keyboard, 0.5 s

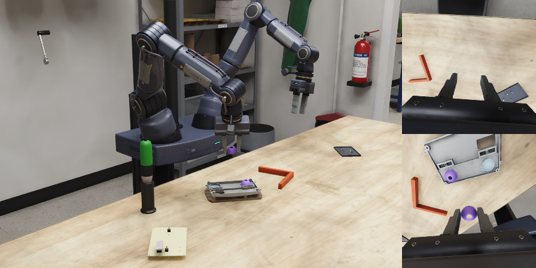R 101 509 1566, 3 93 36, -100 3 1, 34. L 385 461 1897, -14 98 -14, 68 20 71, 48. Base. Camera 644, 0 28 96, 100 0 0

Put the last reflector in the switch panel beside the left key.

R> a46 f48 s49 k18 q10 j7 x10 L> d6 f1 w10 i6 l6
